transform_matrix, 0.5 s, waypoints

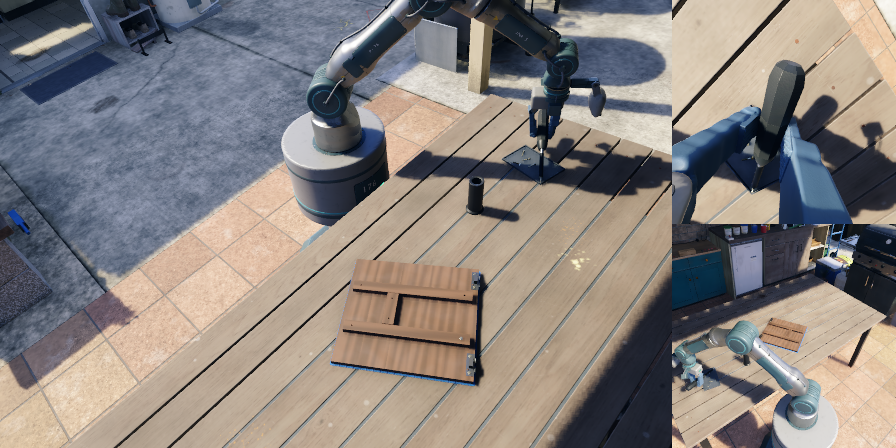R 541 369 817, -3 8 -100, 86 52 1, 29. Base. Camera 1053 -800 1770, -57 40 -72, 69 71 -15
matrix: -0.516 0.856 -0.033 0.541 0.852 0.517 0.076 0.369 0.082 0.011 -0.997 0.817; gripper: 0.029
base: 0.000 0.000 0.000

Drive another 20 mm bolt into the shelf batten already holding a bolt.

matrix: -0.414 0.866 0.280 0.544 0.904 0.356 0.236 0.367 0.105 0.351 -0.931 0.824; gripper: 0.000
